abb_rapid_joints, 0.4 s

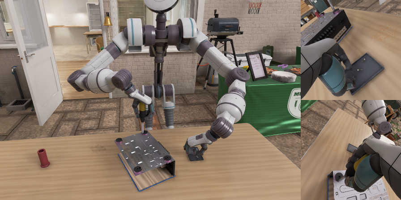R joints 39 52 -35 120 79 -78 -32, 503 -183 230, -2 -7 -100, 18 98 -8, 24, tips 21 34 152, 34 78 154, 8 80 154. L joints 63 33 -76 73 102 -68 -77, 625 99 22, -10 2 -100, 27 96 0, 0, tips 24 -44 133, 27 -71 135, 9 -54 93. Torso joints 559. Base. Camera 1485 -258 782, -90 11 -42, 13 99 -1
T_ROB_R: MoveAbsJ [38.6,51.8,-35.1,119.7,79.1,-78.5,-32.3], vmax, fine, tool0;
T_ROB_R: g_MoveTo 24.3;
T_ROB_R: Set_thumb [20.8,34.2,152.5];
T_ROB_R: Set_index [33.9,77.7,154.3];
T_ROB_R: Set_middle [8.4,79.9,153.5];
T_ROB_L: MoveAbsJ [62.8,33.4,-76.2,73.4,102.2,-68.0,-76.6], vmax, fine, tool0;
T_ROB_L: g_MoveTo 0.0;
T_ROB_L: Set_thumb [23.8,-44.4,133.0];
T_ROB_L: Set_index [27.3,-71.4,135.2];
T_ROB_L: Set_middle [8.5,-54.0,93.2];
Set_torso [559.2];
Set_base [0.0,0.0,0.0];

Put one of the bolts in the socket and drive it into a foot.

T_ROB_R: MoveAbsJ [38.3,51.7,-35.1,119.5,79.0,-78.2,-32.5], vmax, fine, tool0;
T_ROB_R: g_MoveTo 9.7;
T_ROB_R: Set_thumb [24.6,65.2,141.5];
T_ROB_R: Set_index [31.3,62.0,149.0];
T_ROB_R: Set_middle [7.6,64.6,147.4];
T_ROB_L: MoveAbsJ [62.9,33.4,-76.2,73.5,102.2,-68.0,-76.5], vmax, fine, tool0;
T_ROB_L: Set_thumb [23.9,-44.9,133.1];
T_ROB_L: Set_index [27.3,-71.1,135.1];
T_ROB_L: Set_middle [8.7,-54.0,92.5];
Set_base [0.0,0.1,0.0];
